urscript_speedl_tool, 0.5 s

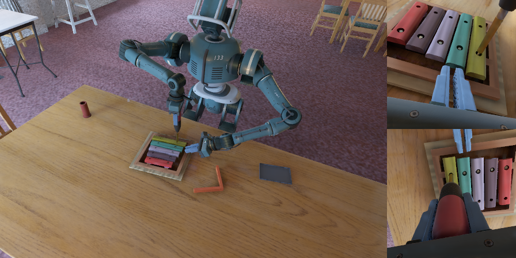R -56 766 904, -1 100 1, -18 1 -98, 35. L -1 913 850, -87 47 16, 18 0 98, 8. Base. Camera 1718, 2 67 74, 100 -3 0

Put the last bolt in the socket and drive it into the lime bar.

speedl(in_tool([0.000, -0.001, 0.011, 0.00, 0.00, 0.00]), a=5) # right
rq_move(255) # right
speedl(in_tool([-0.011, 0.006, 0.009, 0.00, -0.01, 0.00]), a=5) # left
rq_move(235) # left
set_base([0.000, 0.000, 0.000])
